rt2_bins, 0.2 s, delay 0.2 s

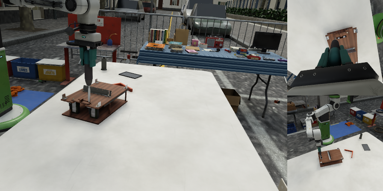R 723 -412 1023, 0 0 -100, -95 31 0, 32. Base. Camera 1051 -1332 1266, -9 93 -36, 99 13 7

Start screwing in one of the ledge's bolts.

0 128 128 125 128 128 128 255 128 128 128
